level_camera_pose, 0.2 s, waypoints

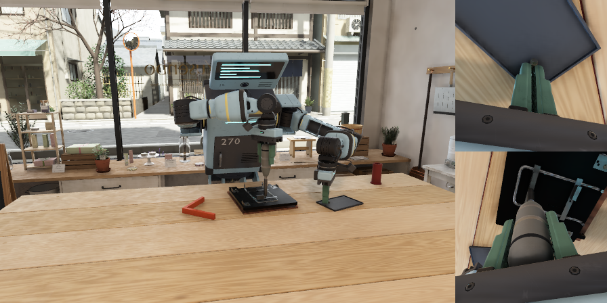R 139 265 1080, 0 100 0, -69 0 73, 37. L 368 425 1087, 0 100 -1, -46 0 -89, 3. Base. Camera 1201, 0 21 98, 100 1 0
R535566520500600500431500573037 L592606522500600499454500411003 B500500500

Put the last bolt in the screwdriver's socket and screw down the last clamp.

R535566520500600501432500573027 L592606522499600500453500412000
